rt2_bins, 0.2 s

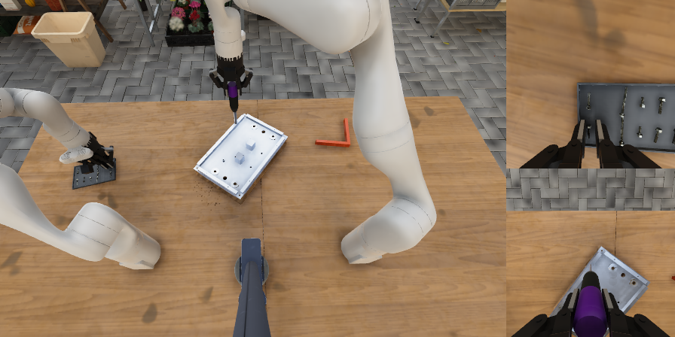R 529 50 224, 0 1 -100, 0 -100 -1, 31. L 377 523 30, 2 -8 -100, -24 97 -8, 13. Camera -94 -2 808, 49 -1 -87, -2 -100 0

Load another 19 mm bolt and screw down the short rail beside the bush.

0 128 128 128 128 128 128 254 127 129 128 136 130 128 218
